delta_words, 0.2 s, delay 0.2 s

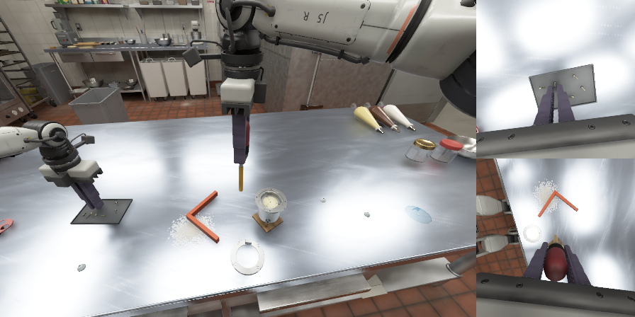R 7 243 341, 0 100 0, 18 0 98, 36. L -461 475 378, 0 100 -1, 100 0 -5, 9. Base. Head 0 37. Camera 503, 0 61 79, 100 0 0

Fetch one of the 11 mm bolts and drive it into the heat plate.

R up 1 close 10 L down 5 cw 2 open 1
